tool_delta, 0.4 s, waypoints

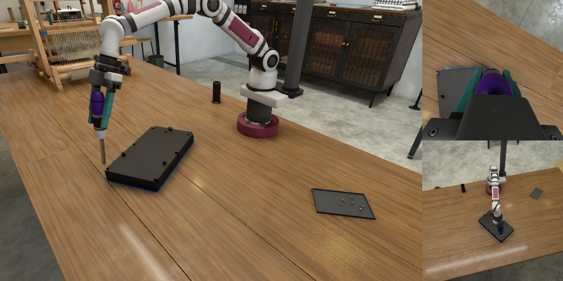R -306 339 659, -23 92 -33, -89 -6 44, 34. Camera 538, 1 52 86, 100 -1 0

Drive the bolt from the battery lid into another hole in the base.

R498494514500500500490
